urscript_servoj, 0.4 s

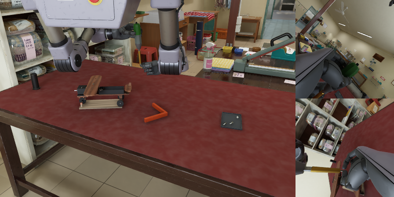R joints 18 1 70 79 -82 15, 485 -28 972, -46 89 -2, 84 43 -33, 0, tips 15 37 109, 21 53 110, 5 44 68, -12 41 60, -27 38 55. L joints 14 -5 102 87 -83 12, 458 -22 1160, -49 -87 -8, -84 50 -22, 27, tips 16 -24 124, 22 -67 125, 5 -67 125, -12 -66 122, -31 -62 109. Torso joints 593. Base. Camera -766 -344 1391, 88 19 -43, 21 -98 -1
servoj([0.3196, 0.0248, 1.2169, 1.3865, -1.4301, 0.2571]) # right
rq_move(255) # right
set_thumb([0.015, 0.037, 0.109]) # right
set_index([0.021, 0.053, 0.110]) # right
set_middle([0.005, 0.044, 0.068]) # right
set_ring([-0.012, 0.041, 0.060]) # right
set_little([-0.027, 0.038, 0.055]) # right
servoj([0.2378, -0.0787, 1.7780, 1.5098, -1.4519, 0.2180]) # left
rq_move(183) # left
set_thumb([0.016, -0.024, 0.124]) # left
set_index([0.022, -0.067, 0.125]) # left
set_middle([0.005, -0.067, 0.125]) # left
set_ring([-0.012, -0.066, 0.122]) # left
set_little([-0.031, -0.062, 0.109]) # left
set_torso([0.593])
set_base([0.000, 0.000, 0.0000])

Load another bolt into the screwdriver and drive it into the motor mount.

servoj([0.3209, 0.0247, 1.2155, 1.3868, -1.4302, 0.2566]) # right
rq_move(240) # right
set_thumb([0.015, 0.032, 0.109]) # right
set_index([0.022, 0.061, 0.110]) # right
set_middle([0.005, 0.044, 0.073]) # right
set_ring([-0.012, 0.040, 0.065]) # right
set_little([-0.027, 0.037, 0.058]) # right
servoj([0.2388, -0.0787, 1.7778, 1.5099, -1.4517, 0.2186]) # left
rq_move(222) # left
set_thumb([0.020, -0.058, 0.112]) # left
set_index([0.021, -0.048, 0.119]) # left
set_middle([0.005, -0.057, 0.122]) # left
set_ring([-0.014, -0.063, 0.122]) # left
